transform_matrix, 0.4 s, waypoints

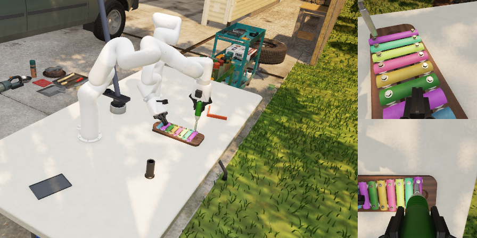R 511 49 191, 0 5 -100, 100 4 1, 36. L 333 -1 49, 78 -25 -57, -30 -95 0, 0. Camera 1058 -1475 1010, -35 80 -49, 88 46 12
right matrix: -0.040 0.999 0.005 0.511 0.998 0.040 0.053 0.049 0.052 0.007 -0.999 0.191; gripper: 0.036
left matrix: 0.541 -0.304 0.784 0.333 -0.169 -0.953 -0.252 -0.001 0.824 0.004 -0.567 0.049; gripper: 0.000

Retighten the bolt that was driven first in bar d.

right matrix: -0.039 0.999 0.004 0.495 0.998 0.040 -0.054 0.000 -0.054 0.002 -0.999 0.192; gripper: 0.026
left matrix: 0.545 -0.302 0.782 0.332 -0.173 -0.953 -0.248 0.001 0.821 0.000 -0.572 0.044; gripper: 0.001
